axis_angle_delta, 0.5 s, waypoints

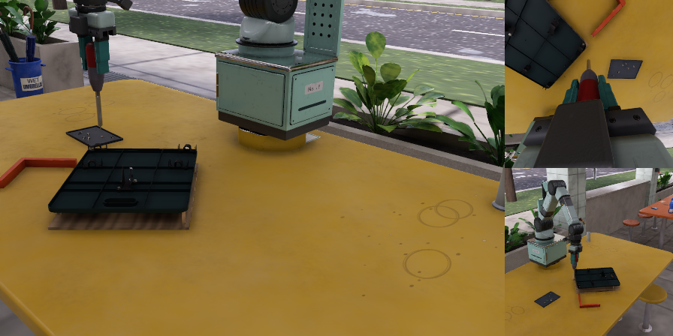R 427 -171 240, -2 -7 -100, 18 -98 6, 35. Camera 1030 854 479, -69 -61 -39, -67 74 2

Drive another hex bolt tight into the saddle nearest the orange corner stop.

position: 1.2 2.3 -1.5; rotation: 0.89 -0.31 -0.34 4.4; gripper: 2.5
